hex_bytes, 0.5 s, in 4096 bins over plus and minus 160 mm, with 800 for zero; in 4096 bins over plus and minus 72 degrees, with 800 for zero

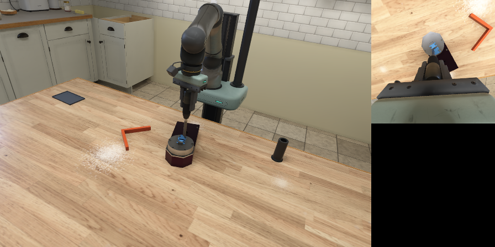R 38 386 737, 0 100 -1, -79 1 61, 30. Base. Camera 617, 4 53 85, 100 -8 0

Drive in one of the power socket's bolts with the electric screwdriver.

7CB82F822800800800FCD800800800
